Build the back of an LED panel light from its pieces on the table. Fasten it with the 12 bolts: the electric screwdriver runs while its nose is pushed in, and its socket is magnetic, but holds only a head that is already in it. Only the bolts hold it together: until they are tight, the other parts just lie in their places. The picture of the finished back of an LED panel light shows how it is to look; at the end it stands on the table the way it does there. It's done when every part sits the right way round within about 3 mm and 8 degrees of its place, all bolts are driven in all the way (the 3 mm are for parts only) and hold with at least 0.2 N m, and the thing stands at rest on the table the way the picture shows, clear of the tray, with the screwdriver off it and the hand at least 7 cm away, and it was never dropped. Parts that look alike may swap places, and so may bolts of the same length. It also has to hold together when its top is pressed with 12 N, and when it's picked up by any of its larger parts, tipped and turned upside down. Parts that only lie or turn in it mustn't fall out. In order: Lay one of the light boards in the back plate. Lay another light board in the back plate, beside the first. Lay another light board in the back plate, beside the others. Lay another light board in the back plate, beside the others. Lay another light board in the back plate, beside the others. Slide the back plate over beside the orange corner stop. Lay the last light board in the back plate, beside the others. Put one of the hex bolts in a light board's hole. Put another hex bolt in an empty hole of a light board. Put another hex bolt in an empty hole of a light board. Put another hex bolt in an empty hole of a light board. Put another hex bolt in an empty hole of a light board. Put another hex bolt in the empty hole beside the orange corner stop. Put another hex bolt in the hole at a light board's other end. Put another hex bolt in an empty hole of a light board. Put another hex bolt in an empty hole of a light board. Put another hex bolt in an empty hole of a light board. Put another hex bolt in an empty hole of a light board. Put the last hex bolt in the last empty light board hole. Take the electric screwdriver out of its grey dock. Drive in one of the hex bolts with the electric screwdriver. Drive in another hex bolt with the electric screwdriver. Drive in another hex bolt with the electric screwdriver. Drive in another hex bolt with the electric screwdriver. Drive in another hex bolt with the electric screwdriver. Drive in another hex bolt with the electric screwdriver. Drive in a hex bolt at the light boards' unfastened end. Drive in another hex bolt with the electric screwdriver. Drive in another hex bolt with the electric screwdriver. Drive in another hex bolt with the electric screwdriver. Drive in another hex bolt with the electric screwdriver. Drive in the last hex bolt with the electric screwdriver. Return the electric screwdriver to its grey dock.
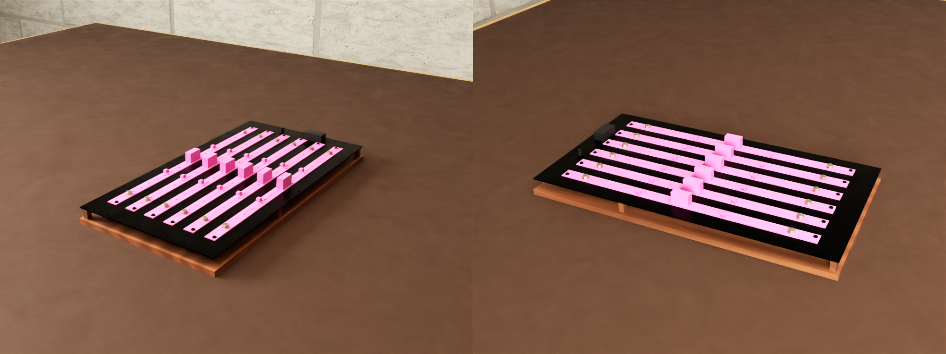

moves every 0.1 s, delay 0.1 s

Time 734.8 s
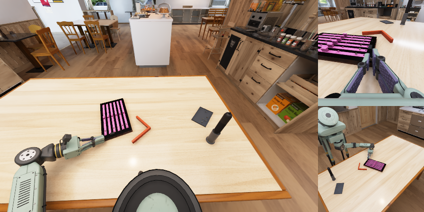C545 R422635318581531550553500415006e426624214 E498545

hold
hold
hold
hold
hold
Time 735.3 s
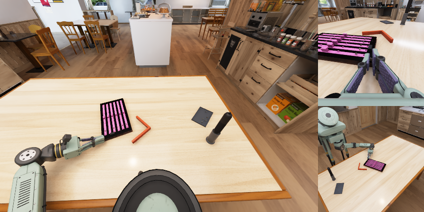C545 R422635318581531551553500415006e426624214 E498545

hold
hold
hold
hold
hold
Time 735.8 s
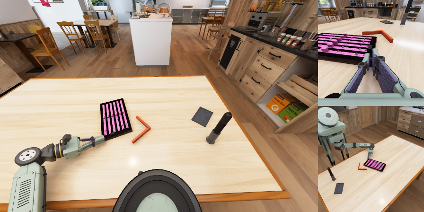C545 R422635318581531551553500415006e426624214 E498545

hold
hold
hold
hold
hold
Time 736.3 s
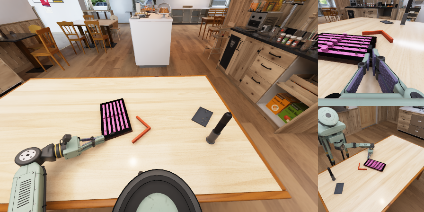C545 R422635318581531551553500415006e426624214 E498545

hold
hold
hold
hold
hold
